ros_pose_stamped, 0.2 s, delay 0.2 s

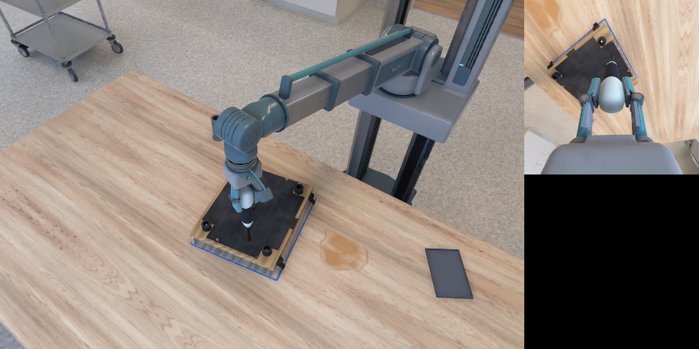R 790 -78 280, -1 1 -100, 94 -33 -1, 36. Base. Camera 1216 299 1032, -52 -40 -76, -59 80 -2
pose: {position: {x: 0.7900, y: -0.0780, z: 0.2801}, orientation: {x: -0.816, y: -0.578, z: 0.000, w: 0.006}}
gripper: {position: 0.0355}
base: {forward: 0.0000, left: 0.0000, turn_left: 0.000}

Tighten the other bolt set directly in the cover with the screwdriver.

pose: {position: {x: 0.8169, y: -0.1601, z: 0.2775}, orientation: {x: -0.816, y: -0.578, z: 0.000, w: 0.005}}
gripper: {position: 0.0000}
